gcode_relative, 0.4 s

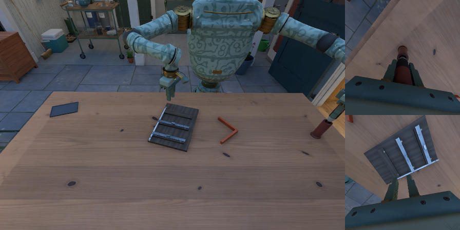R 467 -292 183, -1 0 -100, 86 -51 -1, 24. L 544 481 157, 0 0 -100, 57 -82 0, 32. Base. Camera 1126 -278 690, -72 0 -69, -2 100 1

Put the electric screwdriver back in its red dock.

T2 G91 G1 X0.4 Y-0.4 Z-13.9 A0.0 B0.0 C0.0 S21.6
